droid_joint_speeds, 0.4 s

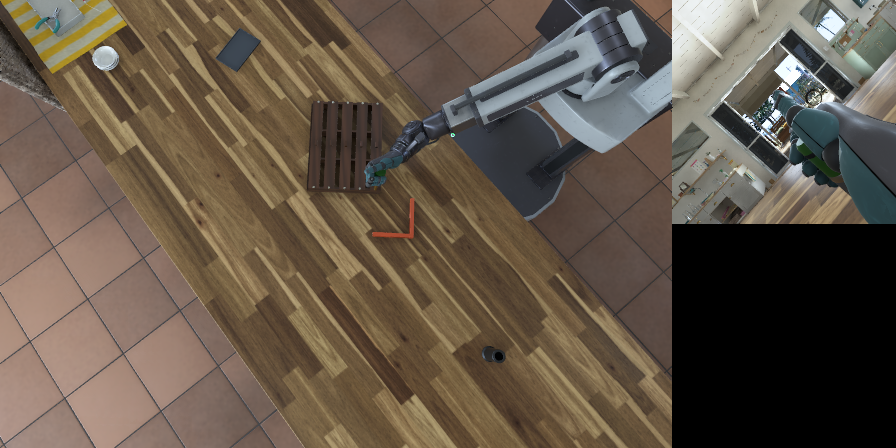R joints 20 65 54 132 -46 -52, 713 -90 225, 65 75 7, 74 -66 15, 0, tips 66 95 79, 21 36 76, 5 33 74, -11 33 74, -28 39 74. Torso joints 663. Base. Camera 1005 122 1434, -11 -17 -98, -79 61 -2

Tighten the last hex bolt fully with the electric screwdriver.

[0.00, 0.00, 0.000, 0.00, 0.00, 0.00, 1.00, 0.000, 0.000, 0.000, 0.000, 0.000, 0.000, 0.000, 0.000, 0.000, 0.000, 0.000, 0.000, 0.000, 0.000, 0.000, 0.000, 0.000, 0.000, 0.000]
